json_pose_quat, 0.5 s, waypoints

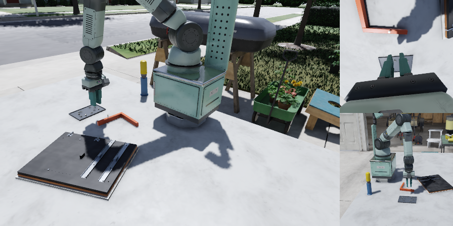R 283 -308 88, 2 -9 -100, 99 12 0, 19. Camera 778 489 527, -70 -53 -48, -61 79 3
{"arm": {"position": [0.283, -0.308, 0.088], "rotation": [0.037, 0.662, 0.748, -0.029], "gripper": 0.019}}

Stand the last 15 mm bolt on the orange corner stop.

{"arm": {"position": [0.297, -0.371, 0.085], "rotation": [-0.140, 0.425, 0.894, 0.018]}}
